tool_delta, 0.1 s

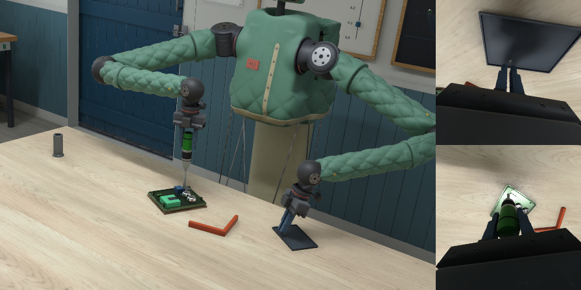R -45 700 1855, 0 100 -1, 96 0 -26, 36. L 301 868 1592, -30 95 -8, 26 1 -97, 7. Base. Camera 898, 3 35 94, 100 -9 0

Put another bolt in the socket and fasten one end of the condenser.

R500500500500500500490 L500500500500500500501 B500500500
